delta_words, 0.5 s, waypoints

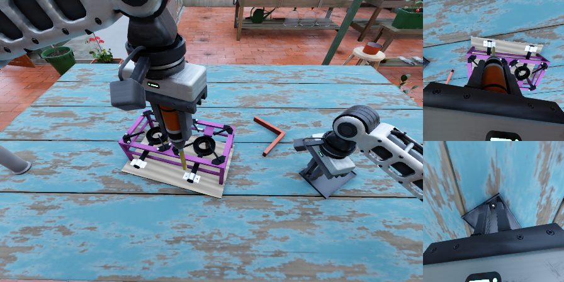R 300 456 256, 1 100 0, -17 1 99, 13. L -66 230 221, 0 100 0, -92 0 39, 34. Base. Head 0 50. Camera 476, 0 77 64, 100 0 0

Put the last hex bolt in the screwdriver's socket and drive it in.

R right 8 up 17 away 2 tipaway 0 L up 1 close 10 B500500500
